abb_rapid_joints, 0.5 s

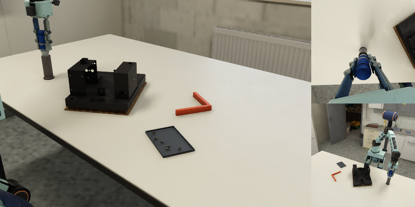R joints -47 38 -15 85 11 58 16, 475 337 150, 0 0 -100, 23 -97 0, 36. Torso joints 306. Base. Camera -203 -953 514, 66 62 -42, 69 -73 0
MoveAbsJ [-47.3,37.6,-15.0,85.4,10.7,58.4,16.4], vmax, fine, tool0;
g_MoveTo 35.6;
Set_torso [305.9];
Set_base [0.0,0.0,0.0];

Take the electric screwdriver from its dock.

MoveAbsJ [-47.4,33.3,-15.4,81.2,9.1,66.7,17.5], vmax, fine, tool0;
g_MoveTo 0.0;
Set_base [0.0,-0.2,0.0];
